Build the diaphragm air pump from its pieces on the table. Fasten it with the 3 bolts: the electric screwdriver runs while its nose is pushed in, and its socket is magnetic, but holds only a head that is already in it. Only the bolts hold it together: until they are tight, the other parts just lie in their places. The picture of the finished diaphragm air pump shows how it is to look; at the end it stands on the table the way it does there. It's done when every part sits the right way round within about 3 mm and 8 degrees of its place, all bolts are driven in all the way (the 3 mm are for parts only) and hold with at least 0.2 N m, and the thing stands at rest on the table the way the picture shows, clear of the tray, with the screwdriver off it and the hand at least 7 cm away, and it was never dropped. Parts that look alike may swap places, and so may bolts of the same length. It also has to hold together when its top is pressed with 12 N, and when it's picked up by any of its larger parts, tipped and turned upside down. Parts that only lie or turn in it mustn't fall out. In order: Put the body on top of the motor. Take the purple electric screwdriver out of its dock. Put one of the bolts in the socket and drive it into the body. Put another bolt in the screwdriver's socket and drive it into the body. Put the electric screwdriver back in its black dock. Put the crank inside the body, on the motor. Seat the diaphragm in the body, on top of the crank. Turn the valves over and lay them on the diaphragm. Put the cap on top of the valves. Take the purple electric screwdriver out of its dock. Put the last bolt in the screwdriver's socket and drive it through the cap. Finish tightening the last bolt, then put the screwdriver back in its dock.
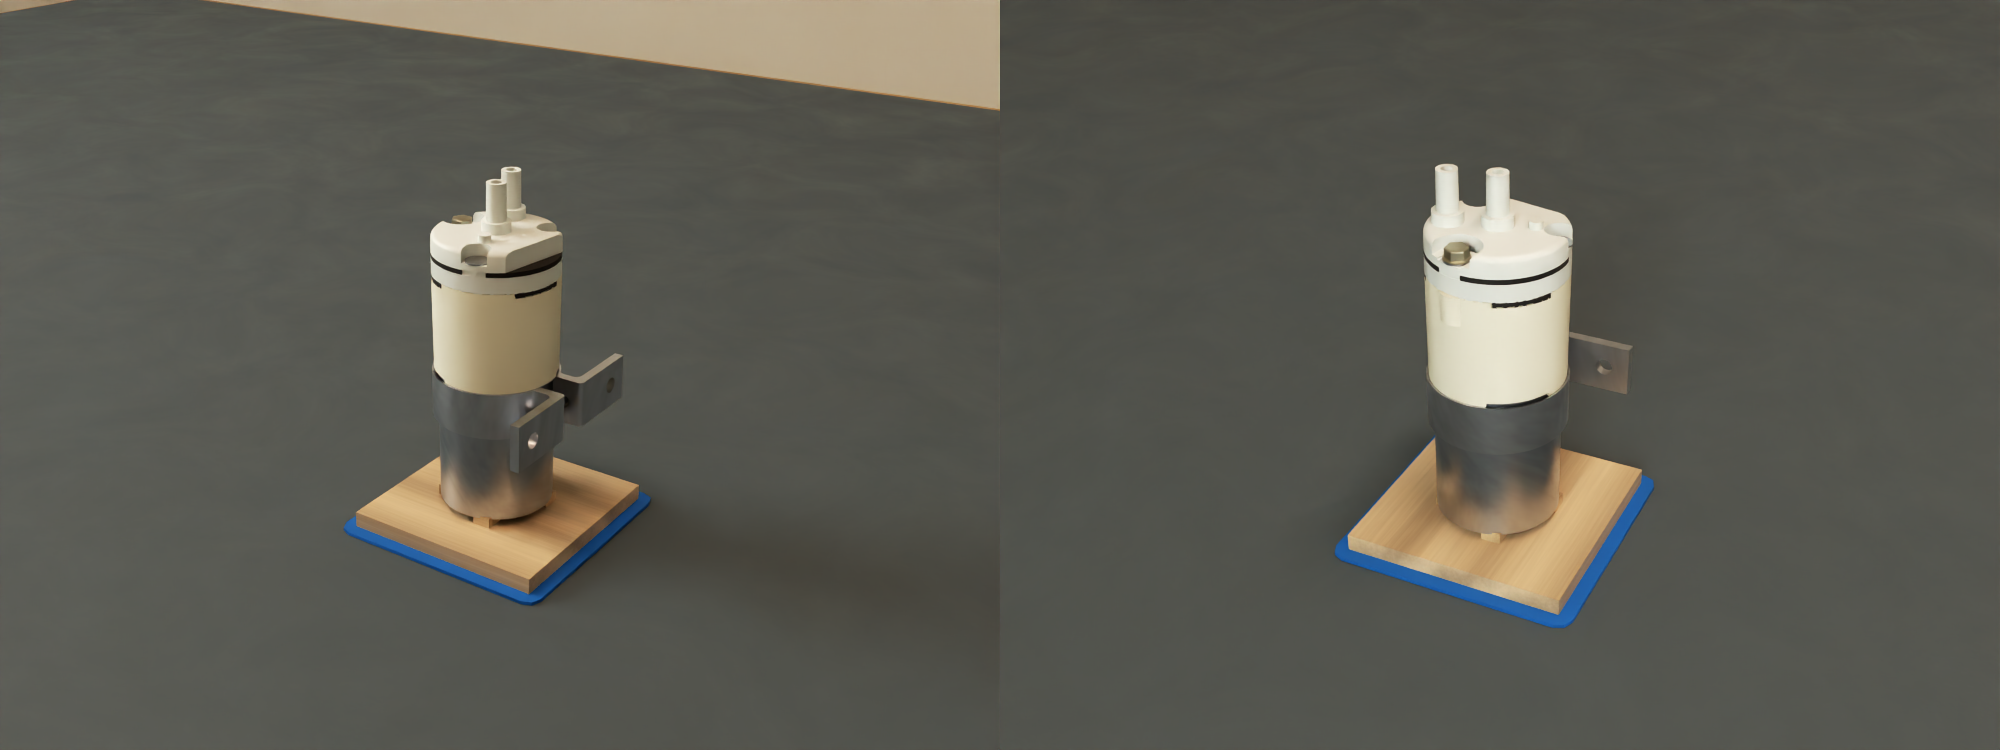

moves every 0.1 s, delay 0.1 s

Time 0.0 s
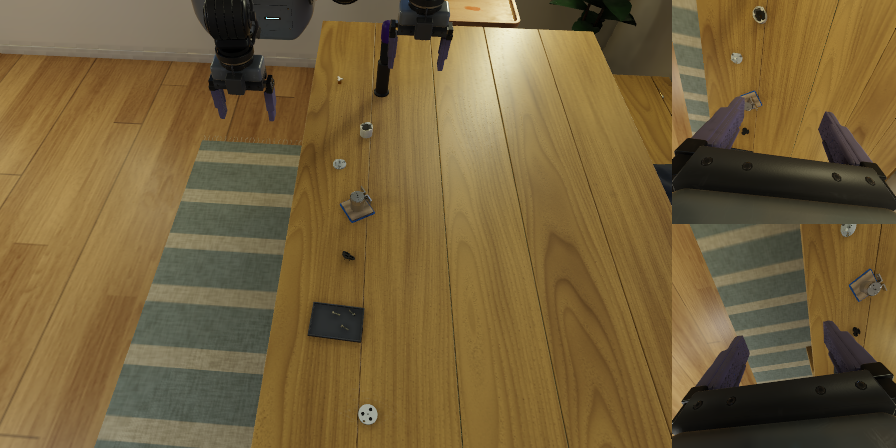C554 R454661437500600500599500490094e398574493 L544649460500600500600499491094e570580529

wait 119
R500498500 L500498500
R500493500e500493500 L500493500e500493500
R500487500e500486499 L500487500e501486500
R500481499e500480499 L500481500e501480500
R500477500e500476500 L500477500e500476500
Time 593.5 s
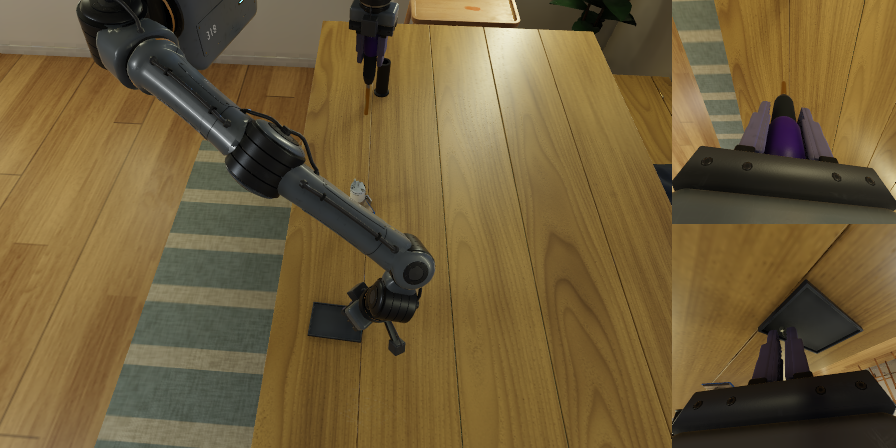C554 R507727353471590533424499435010e473624368 L521657476500600500595500470035e532564546

hold
hold
hold
hold
Re499495497
R501500500500500500497
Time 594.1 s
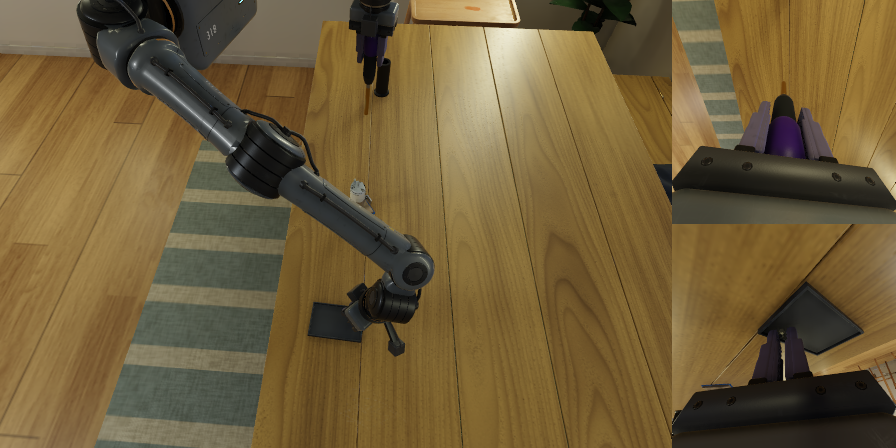C554 R507727353471590533424499435010e473624369 L521657476500600500595500470035e532564546

R500500500500500500508
R500500500
hold
R500500500500500500497
hold
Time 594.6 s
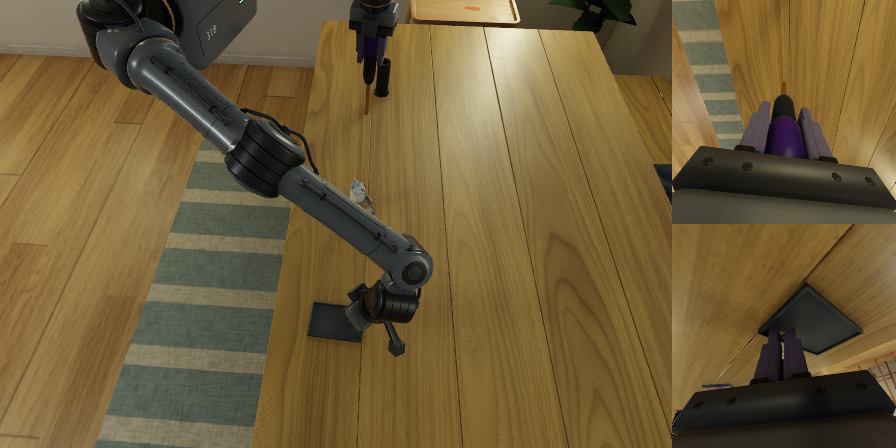C554 R507727353471590533424499435008e473623368 L521657476500600500595500470035e532564546

R500500500
hold
hold
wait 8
R500499499500500499500
R499499498498499498500
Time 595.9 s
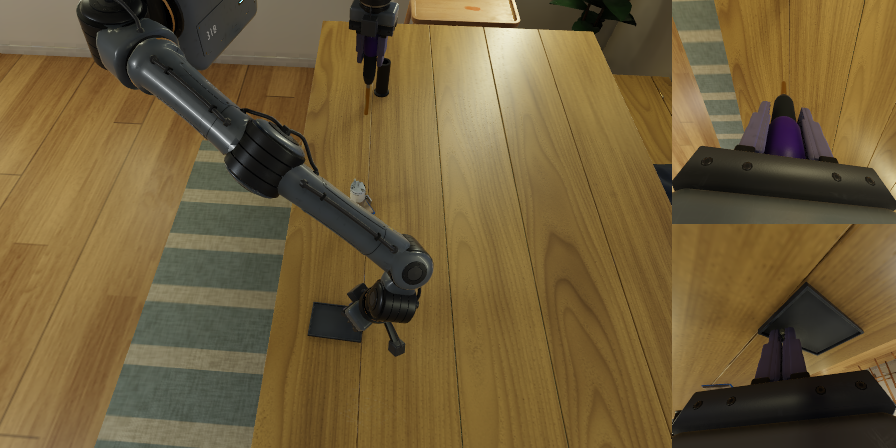C554 R507727353471590533424499435006e473623368 L521657476500600500595500470035e532564546

R498500495496499496500
R498501494494500494500
R497501493491500492500
R497502493489500491500
R497503493488500490500
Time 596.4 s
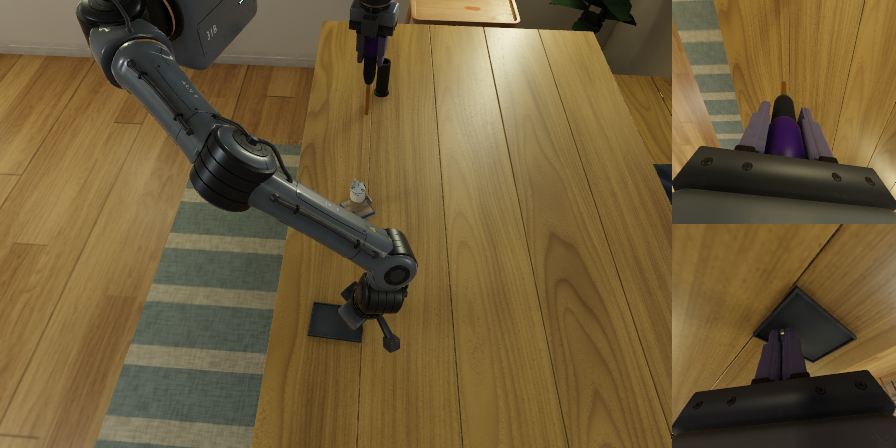C554 R506727351481596521425499434006e463617358 L521657476500600500595500470035e532564546

R497504495488500489500
R497504495488500489500
R497504495490500491500
R498503497494500495500
R498504498497500498500
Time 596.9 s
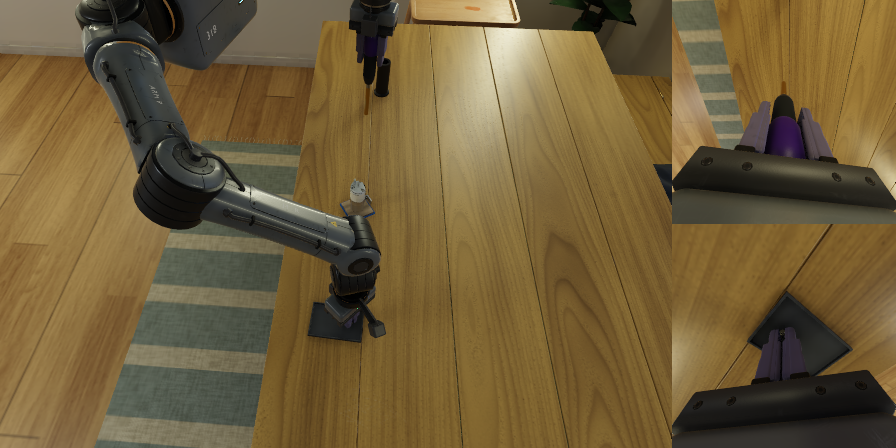C554 R505728348499600502424500434006e448612347 L521657476500600500595500470035e532564546

R498504499498500499508
R498504499499500500500
hold
hold
hold
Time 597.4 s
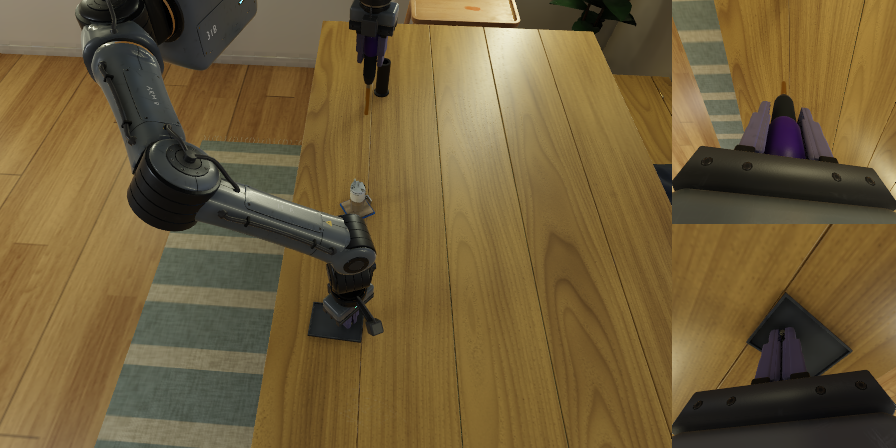C554 R505728348501600500424500434006e446612347 L521657476500600500595500470035e532564546

R498503499
hold
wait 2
Re497509500
R498503500500500501514
R498503500500500501505
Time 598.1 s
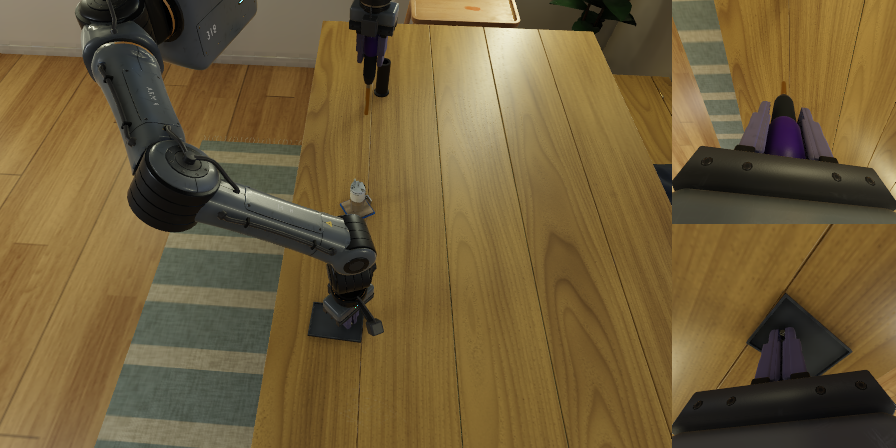C554 R505728348501600499425500434006e445614347 L521657476500600500595500470035e532564545

hold
hold
hold
hold
hold
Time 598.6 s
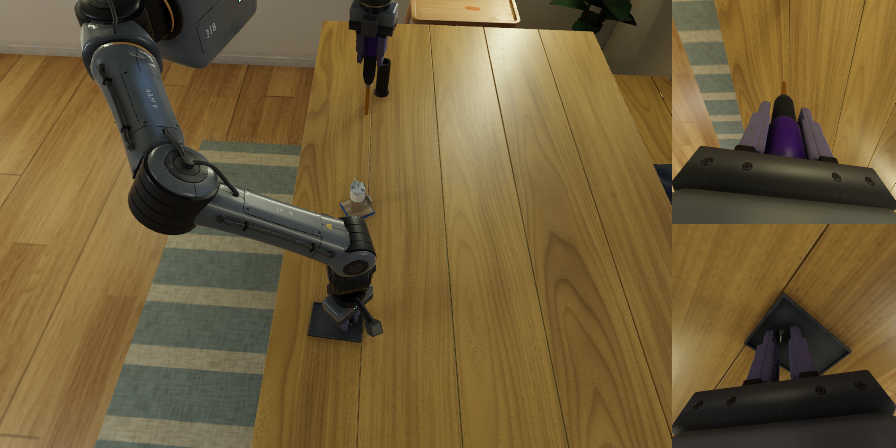C554 R505728348500600499424500434011e445614347 L521657476500600500595500470035e532564545

hold
R500497499
R500493499
R498488500500500500503
R495485503500500501500
